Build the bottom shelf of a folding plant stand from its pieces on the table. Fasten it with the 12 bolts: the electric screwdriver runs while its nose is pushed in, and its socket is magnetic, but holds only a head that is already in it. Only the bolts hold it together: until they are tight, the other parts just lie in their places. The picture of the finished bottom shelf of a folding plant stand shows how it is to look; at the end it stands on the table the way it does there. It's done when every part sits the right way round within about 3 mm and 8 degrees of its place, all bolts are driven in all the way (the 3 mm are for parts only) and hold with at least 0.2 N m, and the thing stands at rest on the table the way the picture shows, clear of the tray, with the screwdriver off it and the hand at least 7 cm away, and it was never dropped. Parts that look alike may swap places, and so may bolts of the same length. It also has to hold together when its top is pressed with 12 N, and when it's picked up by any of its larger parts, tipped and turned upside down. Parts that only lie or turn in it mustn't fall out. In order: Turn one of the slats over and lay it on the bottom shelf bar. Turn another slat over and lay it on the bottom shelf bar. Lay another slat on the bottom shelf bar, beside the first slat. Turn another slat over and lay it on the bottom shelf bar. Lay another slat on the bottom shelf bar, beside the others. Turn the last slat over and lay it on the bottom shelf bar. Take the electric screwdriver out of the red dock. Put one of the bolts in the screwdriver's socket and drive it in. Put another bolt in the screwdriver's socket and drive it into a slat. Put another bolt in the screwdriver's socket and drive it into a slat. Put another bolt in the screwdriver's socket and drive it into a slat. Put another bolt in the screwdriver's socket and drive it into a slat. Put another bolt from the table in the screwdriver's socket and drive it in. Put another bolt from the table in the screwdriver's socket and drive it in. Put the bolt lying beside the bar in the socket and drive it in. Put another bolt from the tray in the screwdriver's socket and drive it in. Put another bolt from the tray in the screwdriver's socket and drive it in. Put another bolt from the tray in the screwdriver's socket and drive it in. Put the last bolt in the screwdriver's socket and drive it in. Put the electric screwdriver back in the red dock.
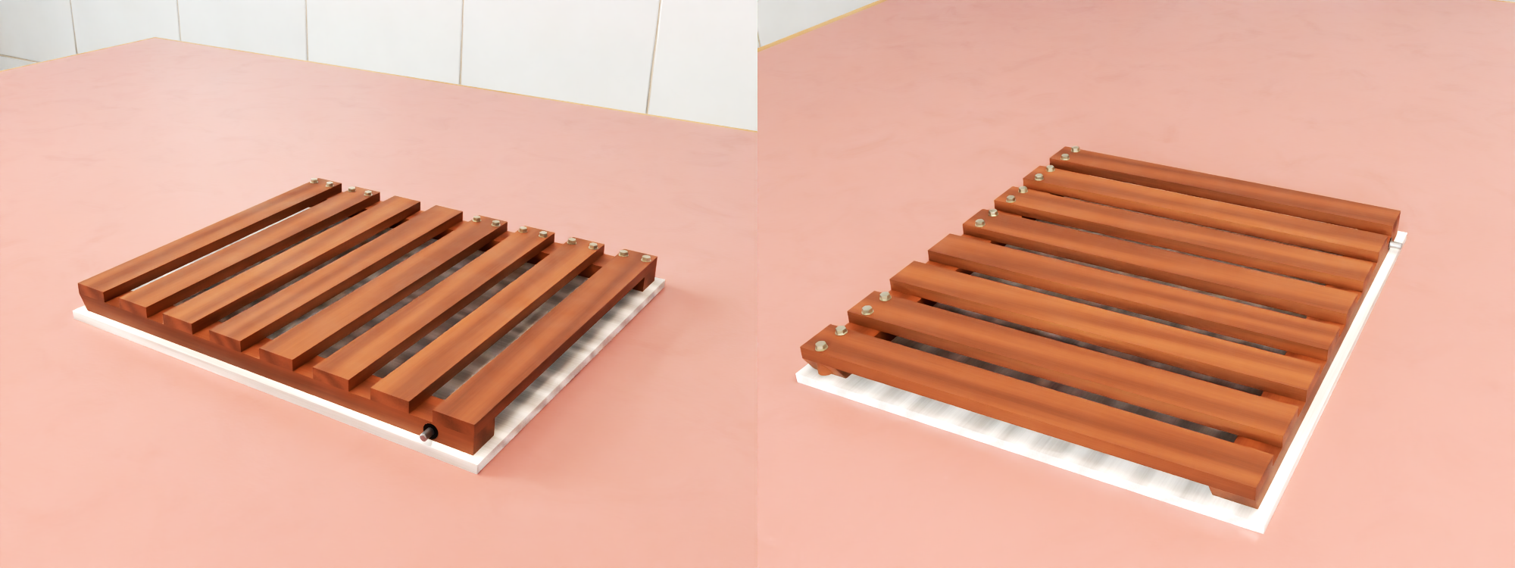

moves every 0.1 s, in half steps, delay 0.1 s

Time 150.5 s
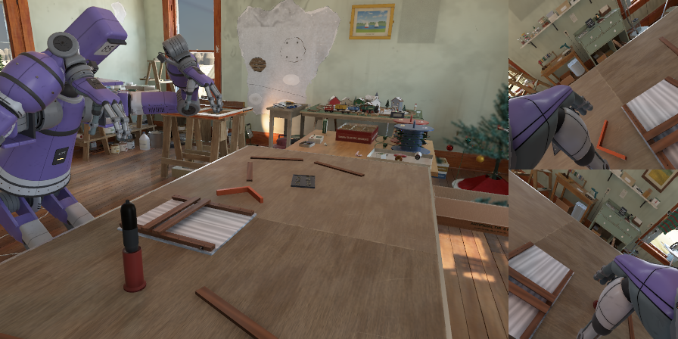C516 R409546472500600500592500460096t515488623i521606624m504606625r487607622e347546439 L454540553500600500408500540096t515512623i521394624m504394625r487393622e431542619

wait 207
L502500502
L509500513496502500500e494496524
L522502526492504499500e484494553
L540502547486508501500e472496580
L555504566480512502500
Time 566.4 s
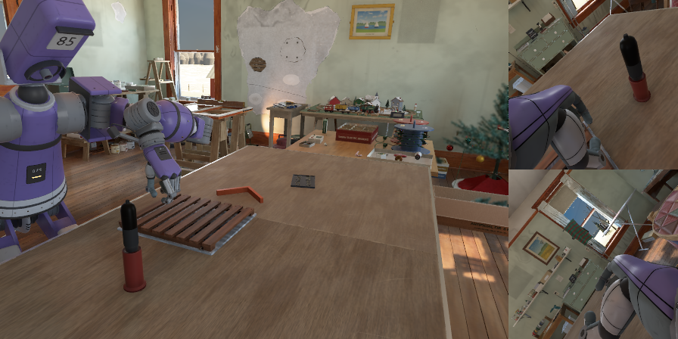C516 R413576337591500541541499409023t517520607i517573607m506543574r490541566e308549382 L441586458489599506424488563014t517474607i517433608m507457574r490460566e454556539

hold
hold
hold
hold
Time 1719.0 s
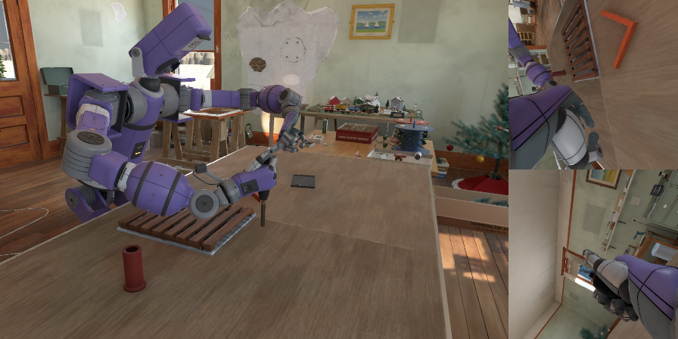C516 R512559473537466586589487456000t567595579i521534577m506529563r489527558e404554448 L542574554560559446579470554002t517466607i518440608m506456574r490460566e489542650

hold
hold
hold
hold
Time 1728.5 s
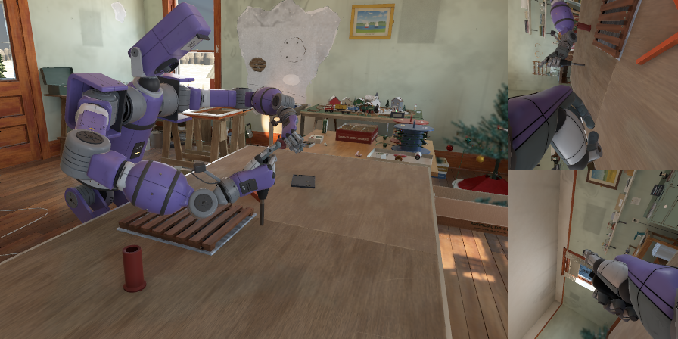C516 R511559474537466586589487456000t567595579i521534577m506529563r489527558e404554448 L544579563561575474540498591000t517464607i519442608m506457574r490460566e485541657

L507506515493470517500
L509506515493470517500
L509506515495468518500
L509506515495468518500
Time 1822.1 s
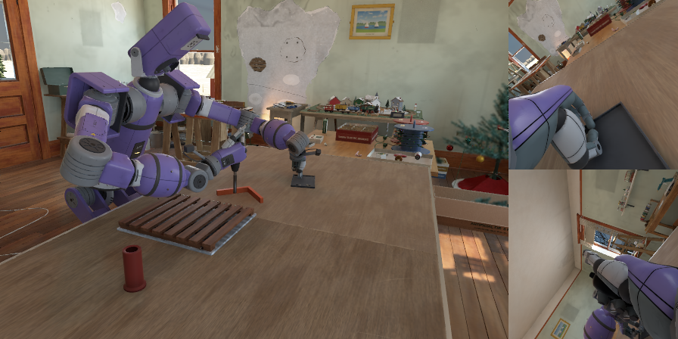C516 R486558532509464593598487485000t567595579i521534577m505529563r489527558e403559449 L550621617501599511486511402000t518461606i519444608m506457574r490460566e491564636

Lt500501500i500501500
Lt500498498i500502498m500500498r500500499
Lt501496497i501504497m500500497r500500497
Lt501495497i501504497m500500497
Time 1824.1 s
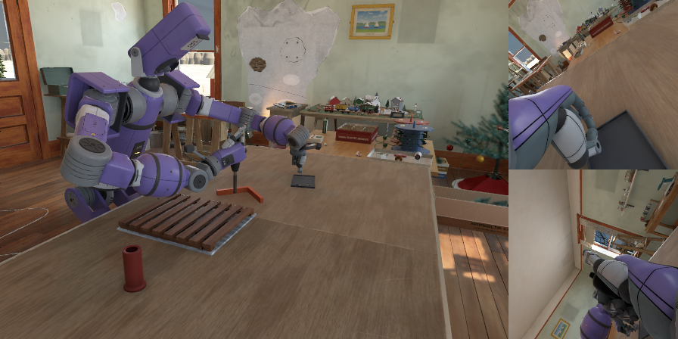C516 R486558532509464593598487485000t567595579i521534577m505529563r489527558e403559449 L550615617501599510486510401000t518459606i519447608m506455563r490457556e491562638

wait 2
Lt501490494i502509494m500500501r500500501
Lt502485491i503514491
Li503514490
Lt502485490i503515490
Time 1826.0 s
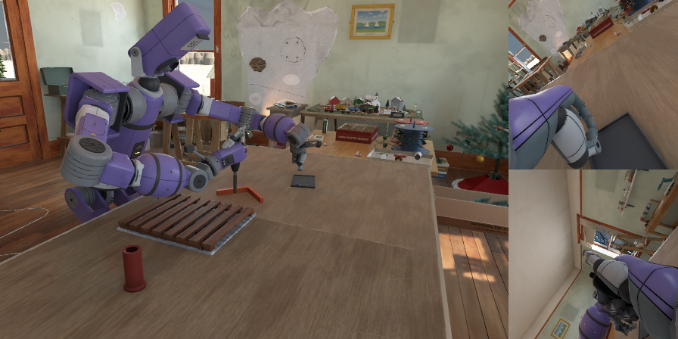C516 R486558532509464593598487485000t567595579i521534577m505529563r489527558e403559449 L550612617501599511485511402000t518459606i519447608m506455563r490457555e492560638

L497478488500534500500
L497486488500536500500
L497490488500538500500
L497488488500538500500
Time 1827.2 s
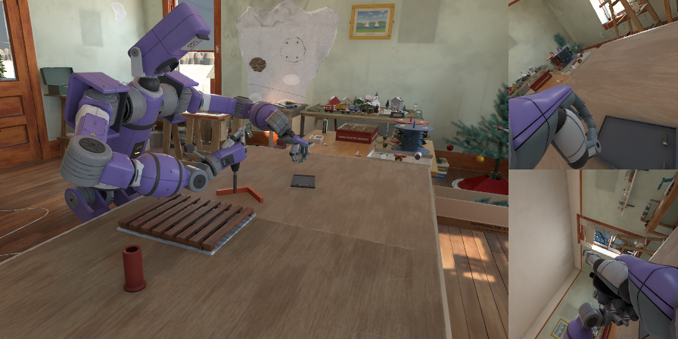C516 R486558532509464593598487485000t567595579i521534577m505529563r489527558e403559449 L548602609509599507419511442000t518459606i519447608m506455563r490457555e484551656

L497490488498538502500
L497490488500538502500
L497488488500538500500
L497488488498538500500
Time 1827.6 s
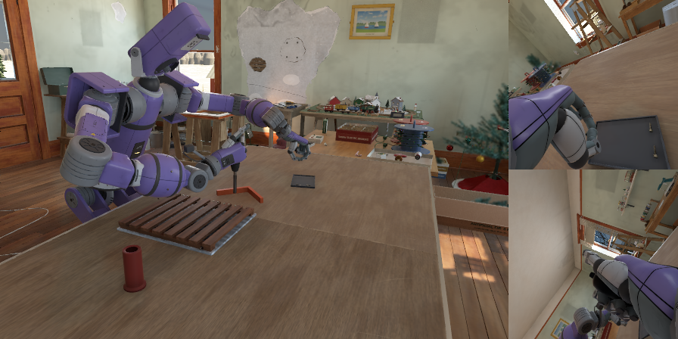C516 R486558532509464593598487485000t567595579i521534577m505529563r489527558e403559449 L548600607509599504407510465000t518459606i519447608m506455563r490457555e480549661

L497488490498538500500
L499488490500538500500
L499490488500536500500
L497490488498538500500
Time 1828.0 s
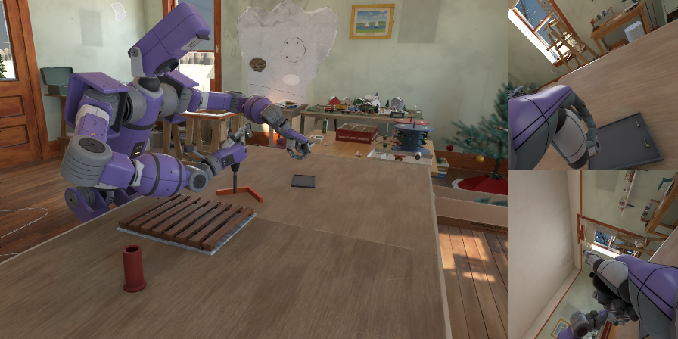C516 R486558532509464593598487485000t567595579i521534577m505529563r489527558e403559449 L547597604510599501401510492000t518459606i519447608m506455563r490457555e476546666

L497490490498538500500
L497490490498538500500
L497488490500538500500
L497488488500538500500
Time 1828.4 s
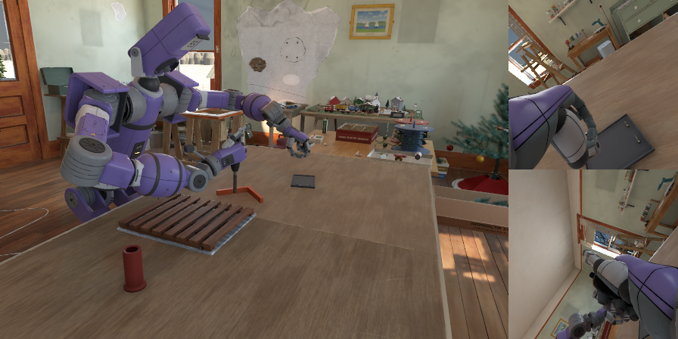C516 R486558532509464593598487485000t567595579i521534577m505529563r489527558e403559449 L547595601510599498403510520000t518459606i519447608m506455563r490457555e473544669

L497488488498538500500
L499490490498538500500
L497490490500538500500
L497490488500538498500
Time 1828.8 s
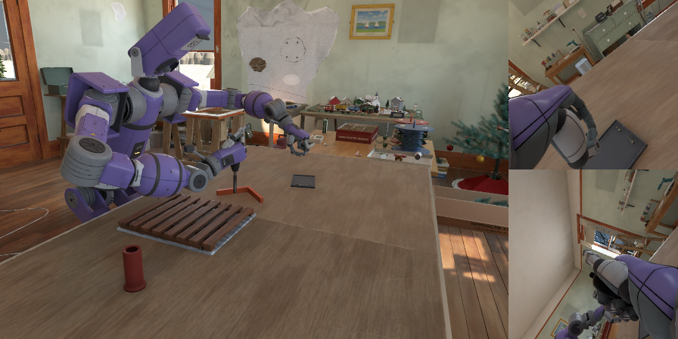C516 R486558532509464593598487485000t567595579i521534577m505529563r489527558e403559449 L546592598509599494414511550000t518459606i519447608m506455563r490457555e471543670

L497490488500536496500
L497490486500538494500
L497490486501536492500e504494498
L495490484499536488500
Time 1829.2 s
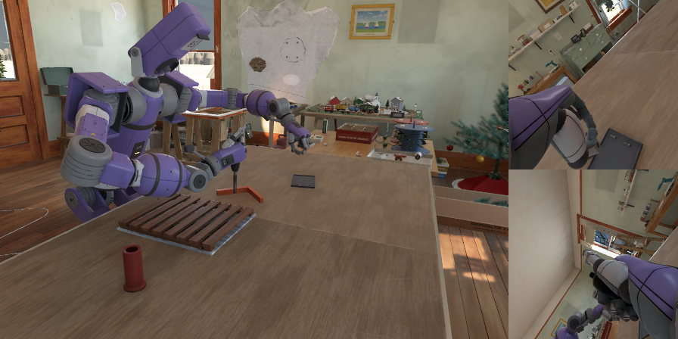C516 R486558532509464593598487485000t567595579i521534577m505529563r489527558e403559449 L546590595510599492431513571000t518459606i519447608m506455563r490457555e472543669

L493488485499534484500
L491490483499534484500
L493490481497534482500
L496490480498532480500
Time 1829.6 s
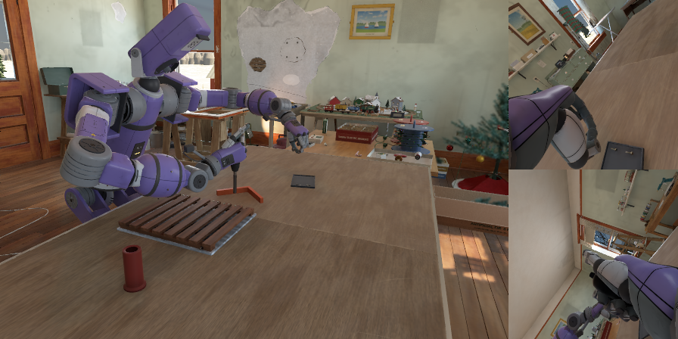C516 R486558532509464593598487485000t567595579i521534577m505529563r489527558e403559449 L545588592517598489451518585000t518459606i519447608m506455563r490457555e472543669

L495490482498530478500i503515489
L493492481498532478500
L491492481498532480500
L491492481498532480500
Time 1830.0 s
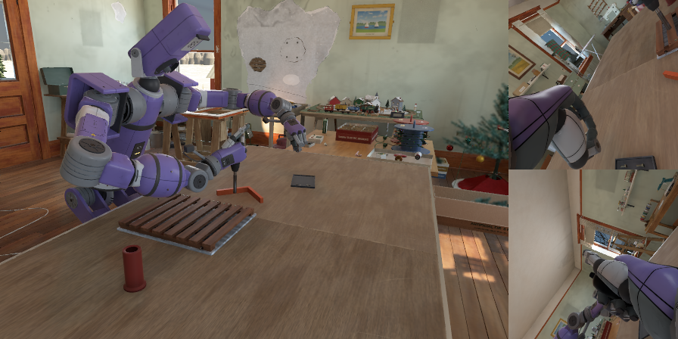C516 R486558532509464593598487485000t567595579i521534577m505529563r489527558e403559449 L544585587530593481479526594000t518459606i519447608m506455563r490457555e472543669

L494490479498532478500
L493490481498530478500t503485490
L493490481498532480500
L495490482498532480500
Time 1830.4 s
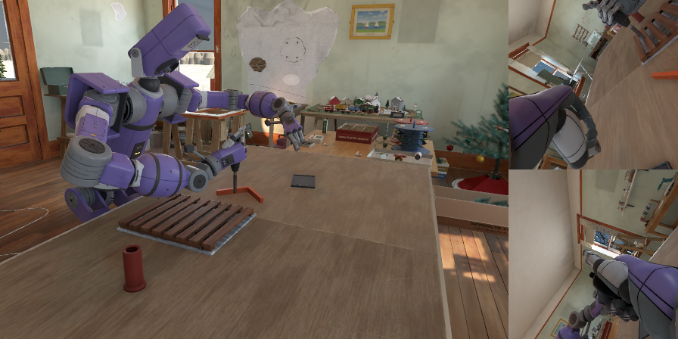C516 R486558532509464593598487485000t567595579i521534577m505529563r489527558e403559449 L543583583538588473502529596000t517459606i519447608m506455563r490457555e473545668

L495492482498532480500
L495492482498530480500
L495492482498532478500
L495492482498532478500
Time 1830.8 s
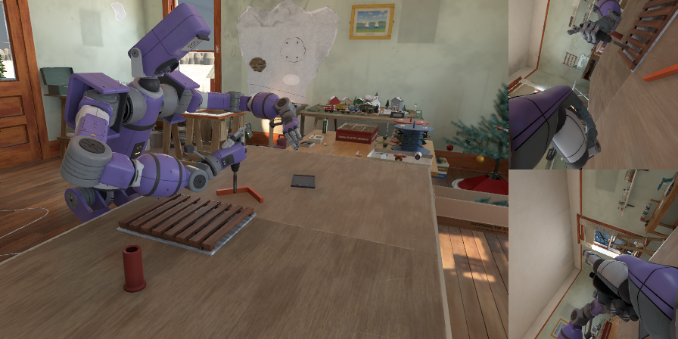C516 R486558532509464593598487485000t567595579i521534577m505529563r489527558e403559449 L542581578544581460532528591000t518459606i519447608m506455563r490457555e475547666

L495492482500530480500e515504483
L495490484500530480500
L495490484498532478500
L495492484498532478500
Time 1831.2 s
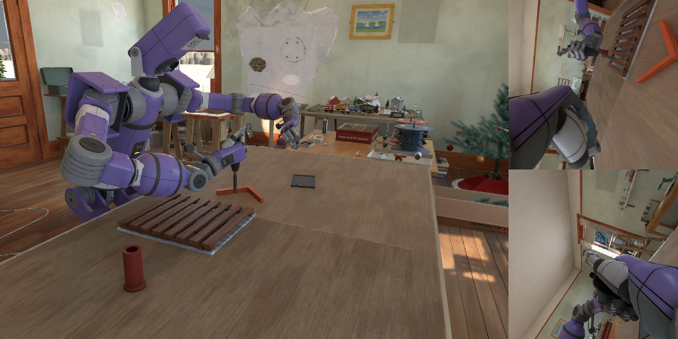C516 R486558532509464593598486485000t567595579i521534577m505529563r489527558e403558449 L541578574545573449556521580000t518459606i519447608m506455563r490457555e478549663

L495490484498530480500
L495490482498530480500
L498490480498532480500
L498490480500532480500
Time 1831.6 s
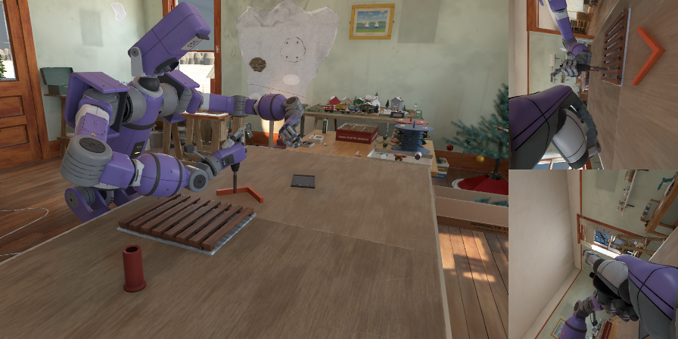C516 R486558532509464593598487485000t567595579i521534577m505529563r489527558e403559449 L540576570544565438574513566000t518459606i519447608m506455563r490457555e482551658

L498492480500532478500t502485491
L497492482498528480500e520498473
L499494486497522484500
L499496492499516490500
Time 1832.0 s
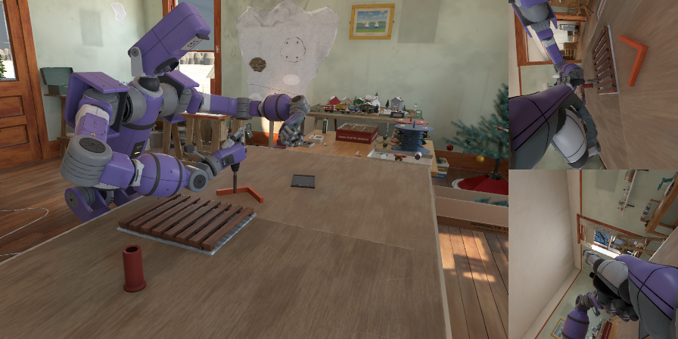C516 R486558532509464593598487485000t567595579i521534577m505529563r489527558e403559449 L539574565537557427590500544000t518459606i519447608m506455563r490457555e487552652

hold
L500498498
hold
hold
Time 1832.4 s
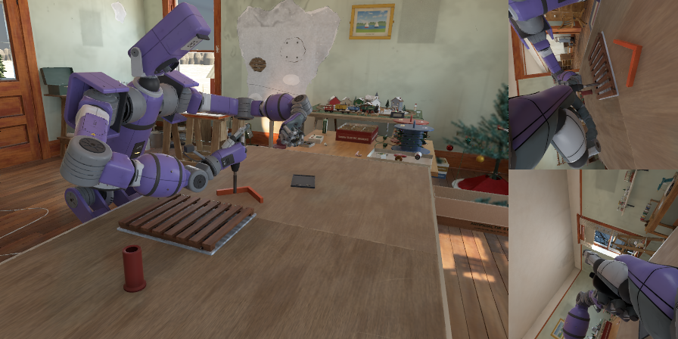C516 R486558532509464593598487485000t567595579i521534577m505529563r489527558e403559449 L539573564534555424592496538000t518459606i519447608m506455563r490457555e488552650

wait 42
R502498500
R512492503500500500500
R525484508502500500500
R547472514506502502500
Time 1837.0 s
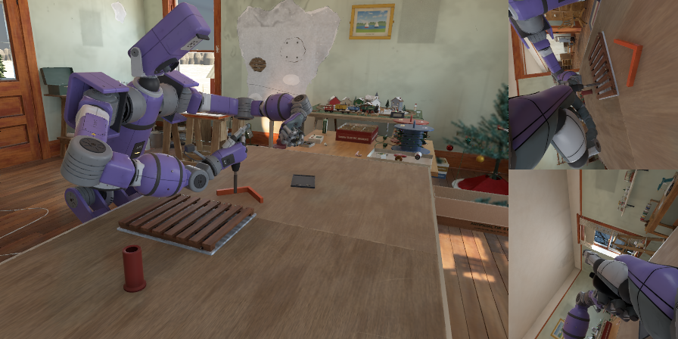C516 R487558532509464593598487485000t567595579i521534577m505529563r489527558e404559449 L539573564534555424592496538000t518459606i519447608m506455563r490457555e488552649

R565460517508502503500e555498520 Lt502486491
R575454520510502503500
R581450522512504505500
R583448522514504505500e565498535
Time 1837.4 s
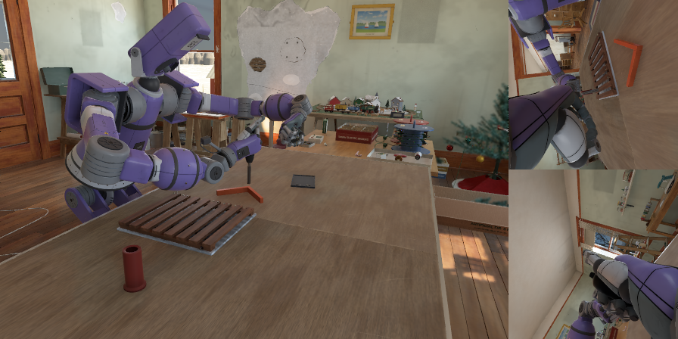C516 R500550535510459591598489484000t567595579i521534577m505529563r489527558e415559453 L539573564534555424592496538000t518459606i519447608m506455563r490457555e488552650

R583450522512504505500
R584450525512504505500
R588446525512504505500
R588448525512504505500e566484555
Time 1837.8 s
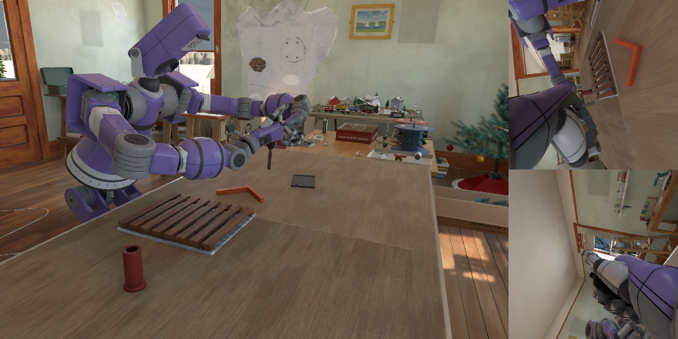C516 R518539540513451586598493481000t567595579i521534577m505529563r489527558e429558462 L539573564534555424592496538000t518459606i519447608m506455563r490457555e488552649

R586450525512506505500
R587448523512506505500
R585448521513504507500
R585448523513504507500e555466572
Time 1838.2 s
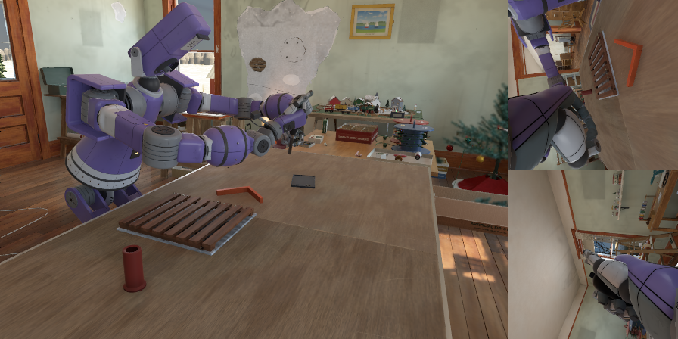C516 R537528545517444581598498479000t567595579i521534577m505529563r489527558e443554475 L539573564534555424592496538000t518459606i519447608m506455563r490457555e488552649

R586448525512504505500
R582454524512504505500
R574468524510506505500
R546500524506504504500
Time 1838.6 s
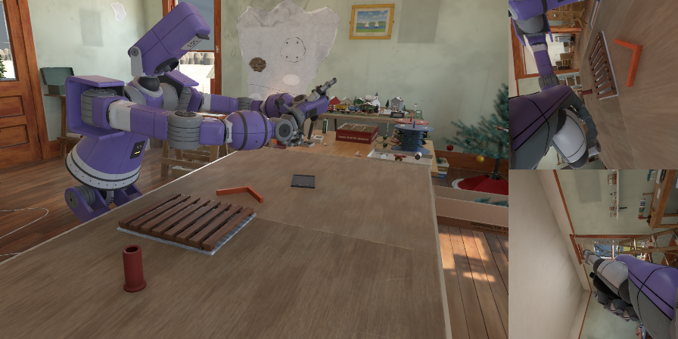C516 R555517550519437575597503478000t567595579i521534577m505529563r489527558e454546492 L539573564534555424592496538000t518459606i519447608m506455563r490457555e488552649

R520528524504502504500
R505538518
R499530512
R500516506500502500500
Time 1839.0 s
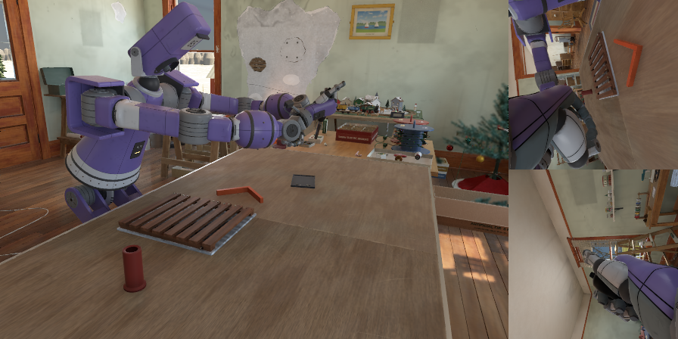C516 R561520555522435573597506476000t567595579i521534577m505529563r489527558e458547503 L539573564534555424592496538000t518459606i519447608m506455563r490457555e488552649

R500504502
Li504515488
hold
hold
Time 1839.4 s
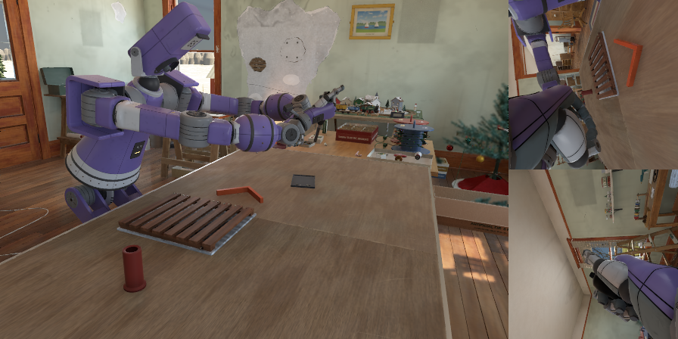C516 R561522556522435572597506475000t567595579i521534577m505529563r489527558e458549504 L539573564534555424592496538000t518459606i519447608m506455562r490457555e488552649

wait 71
L506502500
L518504499
L534506497
L549510494
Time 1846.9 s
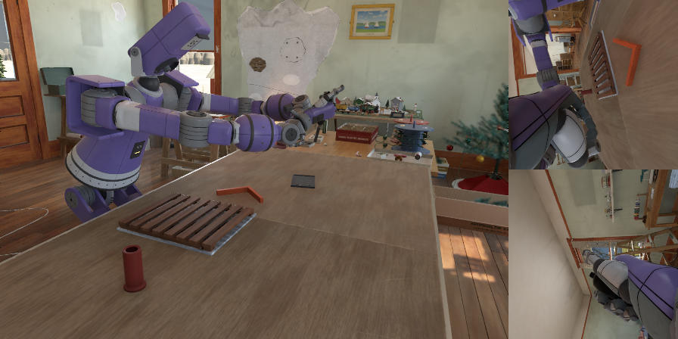C516 R561522556522435572597506475000t567595579i521534577m505529563r489527558e457549504 L540574564534555424592496538000t518459606i519447608m506455562r490457555e489552648

L555512492
L555508492
L539500491
L521488490
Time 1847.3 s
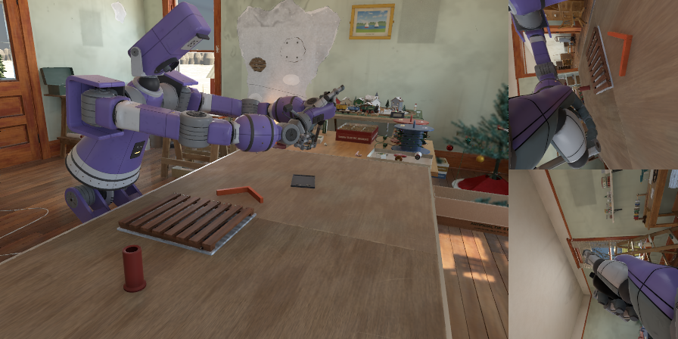C516 R561522556522435572597506475000t567595579i521534577m505529563r489527558e457549504 L552576562533555423593496538000t518459606i519447608m506455562r490457555e494553637

L509484491500502500500
L504486494500508502500
L502492498500512504500
L500494498500512504500
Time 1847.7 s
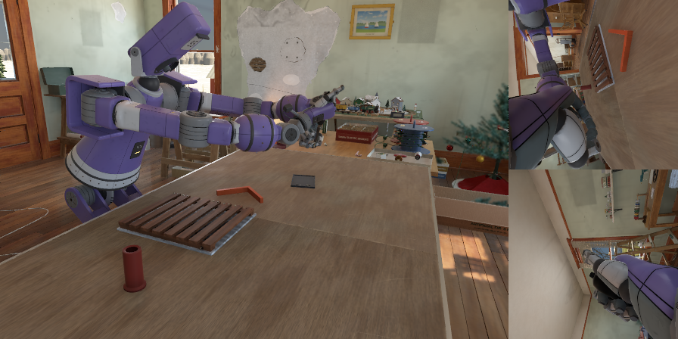C516 R561522556522435572597506475000t567595579i521534577m505529563r489527558e457549504 L554573561531555422594497535000t518459606i519447608m506455562r490457555e497550630

L500496498500508504500
L500498500500502502500t501486492
L498498500500498500500
L498498500500496498500
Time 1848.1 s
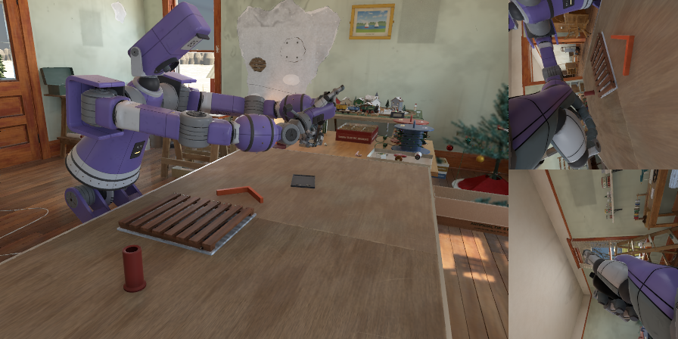C516 R561522555522435572597506475000t567595579i521534577m505529563r489527558e457549504 L554573560525555420596500529000t518459606i519447608m506455562r490457555e498549624

L500498500
L500498500i504516487
hold
hold
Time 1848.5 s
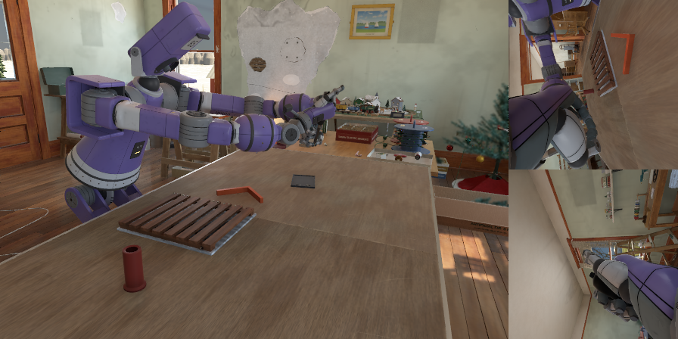C516 R561522556522435572597506475000t567595579i521534577m505529563r489527558e458549504 L554572560527555421595499531000t518459606i519447608m506455562r490457555e498549626

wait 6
L500498500500498500500
hold
hold
hold
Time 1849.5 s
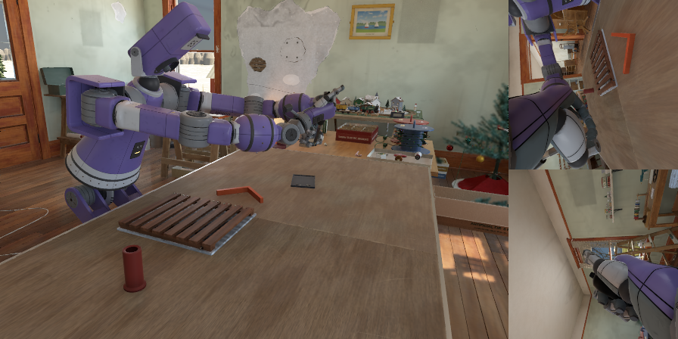C516 R561522556522435572597506475000t567595579i521534577m505529563r489527558e457549504 L554572560527555421595499532000t518459606i519447608m506455562r490457555e498549627

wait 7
L500498498
L500498498500500498500
hold
hold
hold
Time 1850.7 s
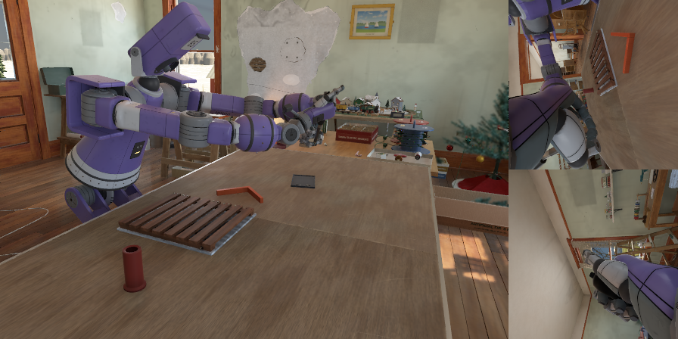C516 R561522556522435572597506475000t567595579i521534577m505529563r489527558e457549504 L554572560528555421595498532000t518459606i519447608m506455562r490457555e498549627

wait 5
L498498500502498500500
hold
hold
hold
hold
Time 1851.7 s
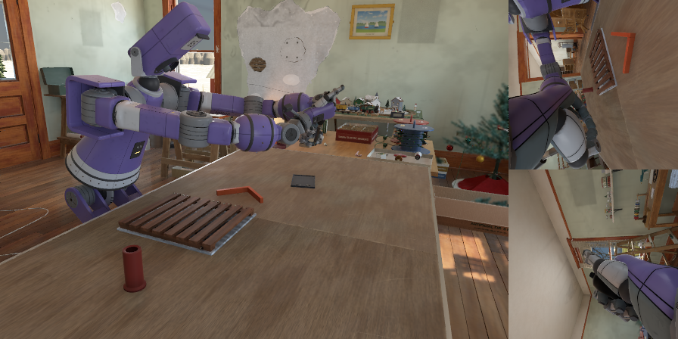C516 R561522556522435572597506475000t567595579i521534577m505529563r489527558e457549504 L554572560528556422594498533000t518459606i519447608m506455562r490457555e498549628

hold
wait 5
L500498500
hold
hold
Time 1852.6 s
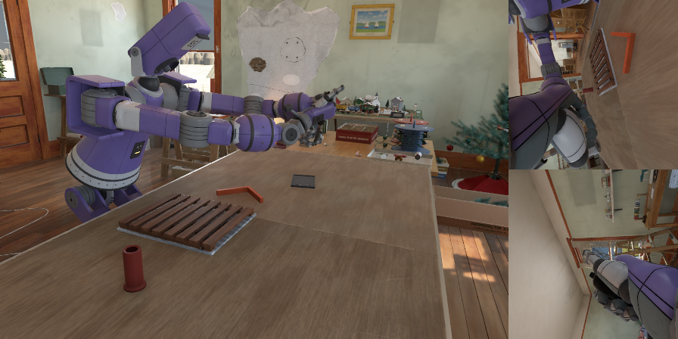C516 R561522556522435572597506475000t567595579i521534577m505529563r489527558e458549504 L554571560528556422594498533000t518459606i519447608m506455562r490457555e498549628

hold
hold
hold
hold
hold
hold
hold
hold
hold
hold
hold
hold
Lt501487492
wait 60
Lt500489494i503514488
L500500498t500492496i503512490
Lt500495498i502508495
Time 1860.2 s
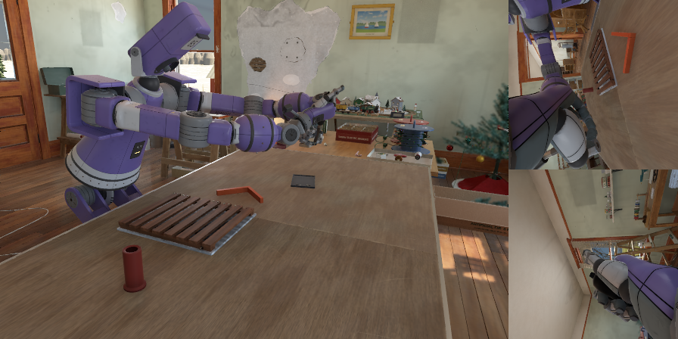C516 R561523556522435572597506475000t567595580i521534577m505529563r489527558e457549504 L554571560528556422594498533000t517459606i519447608m506455562r490457555e498549628

Lt500499499i500502499
Lt500501500i499499500
Lt500501499i497498500
Lt501502500i499497500
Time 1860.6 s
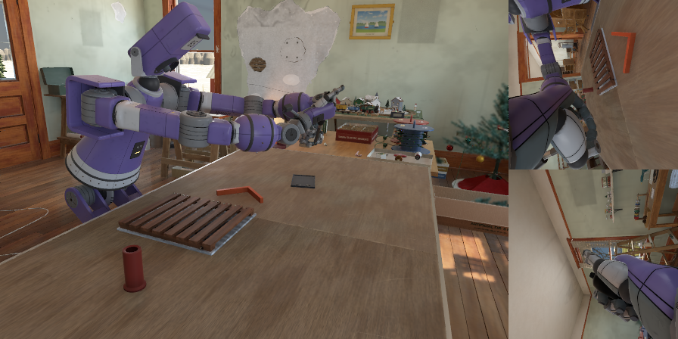C516 R561522555522435573597505475000t567595580i521534577m505529563r489527558e457549504 L554571560528556422594498533000t517460606i520447608m506455562r490457555e498549627

Lt500503500i499497500
R500500500502500500500 Lt500505500i499495500m500501503r500501503
R500500500 Lt500504500m500501507r500502506
Lm500501509r500503507
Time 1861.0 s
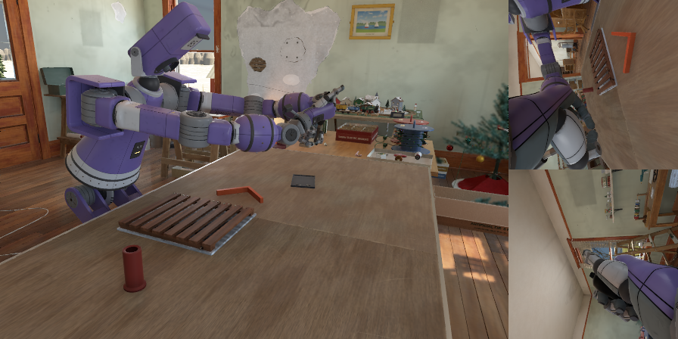C516 R561523555522434572597506475000t567595580i521534577m505529563r489527558e458549504 L554571560528556422594498533000t517464606i518442608m506456564r490458557e498549627

Li500499500r500502506
R500496500 L498496504m500500505r500500505
R500492498 L495490516
R500486496 L490484523500496502500t500499500i500501499m500500502
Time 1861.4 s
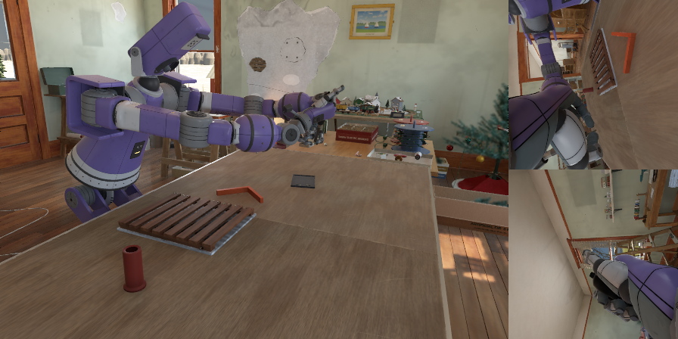C516 R561522555522434572597506475000t567595580i521534577m505529563r489527558e458549504 L554571560528556422594498533002t517465606i518440608m506457573r490460565e498549628

R503476492 L488482525500488506500t500496498i500504498m500499500r500500499e486496547
R501470488498500500500 L490484521501482510500t501494497i501506497m500500497r500500497
R491472481496500500500 L495490514503474516500
R479486480496498500500 L498496504503470518500m500500497r500500497
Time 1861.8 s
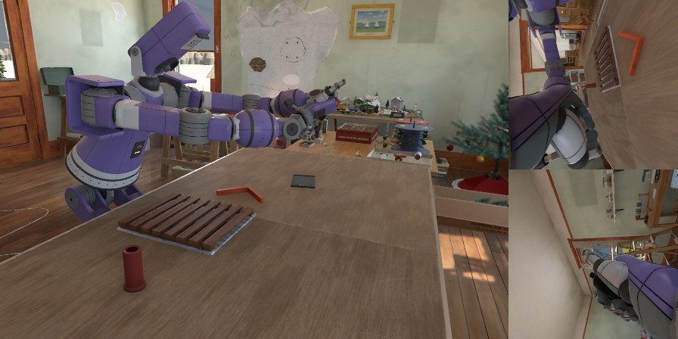C516 R561517553522435572597505475000t567595580i521534577m505529563r489527558e458546503 L552567565533558426591502542000t518461604i519444606m507457572r490460564e495548636

R465504481494496498500e482502442 L500498500503468518500t499504503i499497503m500500503r500500502
R453520482492496497500 L500496500503468518500t499504503i499496503m500500502r500500504
R449526482492496497500 L500496502503470518500e486494529
R445528482492496497500 L500496502503468518500i500499500m500500502
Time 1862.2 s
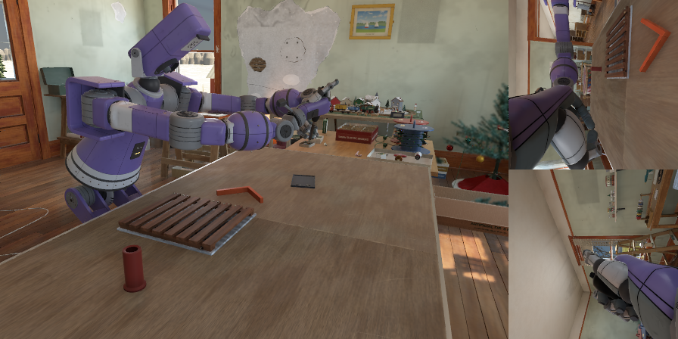C516 R553519549520437575597503477000t567595580i521534577m505529563r489527558e454547491 L553567566541565436577513563000t517463606i518443608m507457573r490460565e492550644

R445528484490496495500 L500498500503468518500
R447528486490496495500 L500498500502468520500
R449528486490496495500 L502496502502468520500
R449528486492496495500 L500498502503470518500
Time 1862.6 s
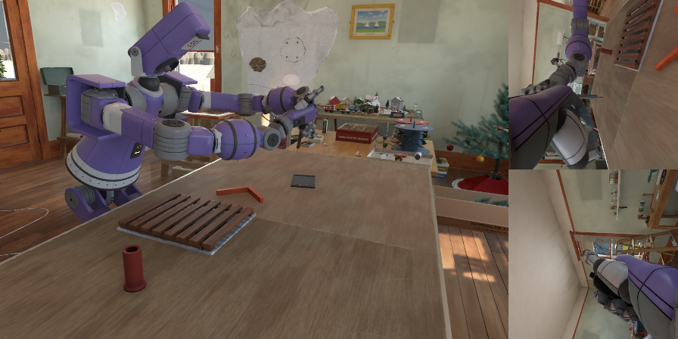C516 R543525546517441579598500479000t567595580i521534577m505529563r489527558e447551479 L553567567545572447560520578000t517464606i518442608m507457574r490460566e489548649

R447530484492494497500 L500498502505470518500
R447530484490494497500 L502496500505468518500
R449530484490496495500e467500461 L502496500503468518500
R449532484492496495500 L502498502503468518500e495480512
